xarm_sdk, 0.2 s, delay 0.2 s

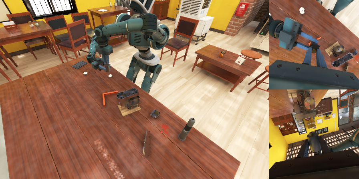R 443 63 240, -14 99 0, -99 -14 0, 34. L 442 68 299, 0 1 -100, -36 93 1, 16. Base. Camera 806 777 766, -48 -53 -70, -74 67 1
right.set_servo_cartesian([443.4, 63.1, 240.2, 12.1, 89.8, 109.9])
right.set_gripper_position(265)
left.set_servo_cartesian([442.2, 67.6, 299.1, 179.6, 0.0, -159.1])
left.set_gripper_position(124)
base.move(0.0, 0.0, 0.0)

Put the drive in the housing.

right.set_servo_cartesian([443.4, 63.1, 241.2, 12.1, 89.8, 109.9])
right.set_gripper_position(416)
left.set_servo_cartesian([442.1, 67.6, 299.2, 179.6, 0.0, -159.0])
left.set_gripper_position(0)
